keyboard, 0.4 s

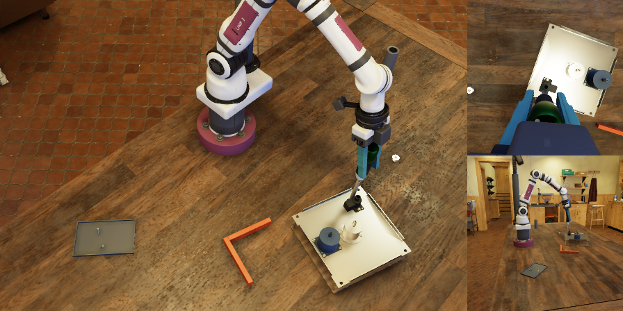R 328 925 676, 15 97 -20, -76 -1 -65, 34. Camera 1880, 1 79 61, 100 -2 0

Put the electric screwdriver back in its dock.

> d15 r21 w47 q6 j1 x11
